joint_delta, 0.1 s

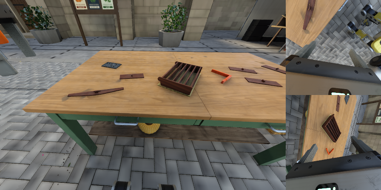R joints 72 91 -9 116 -64 92 -87, 325 -334 1111, 70 36 -61, 47 41 78, 110. L joints 152 61 -115 105 -54 112 -15, 331 301 1033, 0 1 -100, -87 -50 0, 110. Torso joints 230. Base. Head 3 40. Camera 125 4 1112, 76 4 -65, 5 -100 0

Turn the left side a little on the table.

R500461489526483488579500 L494512494520491487504500 T512
